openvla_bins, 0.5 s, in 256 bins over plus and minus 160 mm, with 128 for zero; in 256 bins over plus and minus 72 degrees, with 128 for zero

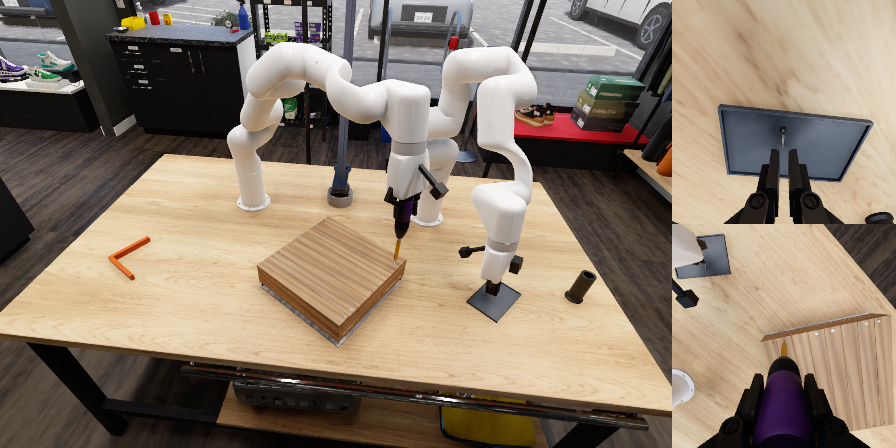R 169 -38 860, 6 84 54, -79 37 -48, 36. L 448 176 1004, 10 83 55, 65 -47 60, 8. Camera 807, 3 -78 -63

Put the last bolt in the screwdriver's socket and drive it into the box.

128 128 128 128 128 128 0 127 131 131 127 128 128 26
